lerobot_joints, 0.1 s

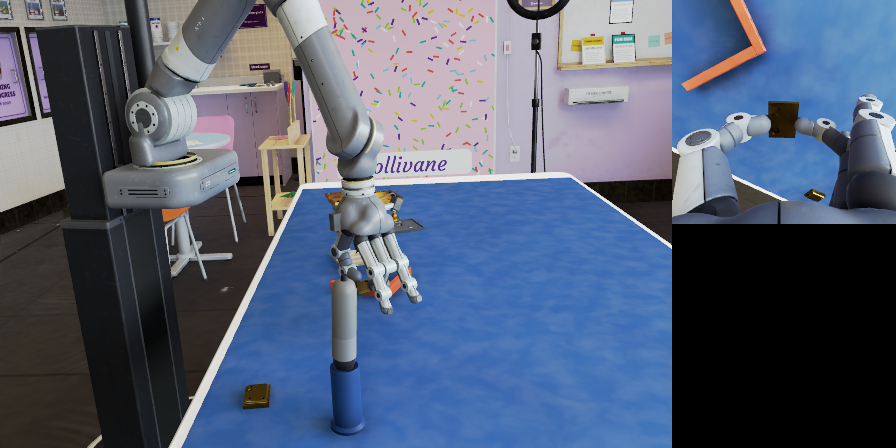R joints 6 37 -14 114 9 34 -3, 529 -156 62, 2 -1 -100, 78 -62 2, 29, tips 0 -29 158, 30 103 173, 0 24 160, -30 95 176. Torso joints 747. Base. Camera 780 -1210 504, -26 92 -28, 96 26 -6
{"j1.pos": 6.1, "j2.pos": 37.0, "j3.pos": -14.3, "j4.pos": 114.4, "j5.pos": 8.6, "j6.pos": 34.0, "j7.pos": -2.9, "grip.pos": 19, "thumb_x.pos": 0.0, "thumb_y.pos": -28.8, "thumb_z.pos": 158.2, "index_x.pos": 30.3, "index_y.pos": 103.2, "index_z.pos": 173.3, "middle_x.pos": 0.0, "middle_y.pos": 23.8, "middle_z.pos": 160.4, "ring_x.pos": -30.3, "ring_y.pos": 95.3, "ring_z.pos": 176.3, "t1.pos": 746.6, "forward.pos": 0.0, "left.pos": 0.0, "turn_left.pos": 0.0}

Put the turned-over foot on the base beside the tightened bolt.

{"j1.pos": 2.3, "j2.pos": 33.5, "j3.pos": -16.4, "j4.pos": 115.4, "j5.pos": 6.4, "j6.pos": 37.9, "j7.pos": 0.1, "grip.pos": 9, "thumb_x.pos": 0.0, "thumb_y.pos": -21.8, "thumb_z.pos": 155.1, "index_x.pos": 30.3, "index_y.pos": 108.4, "index_z.pos": 170.2, "middle_x.pos": 0.0, "middle_y.pos": 13.2, "middle_z.pos": 155.9, "ring_x.pos": -30.3, "ring_y.pos": 94.8, "ring_z.pos": 176.5, "t1.pos": 746.6, "forward.pos": 0.0, "left.pos": 0.0, "turn_left.pos": 0.0}
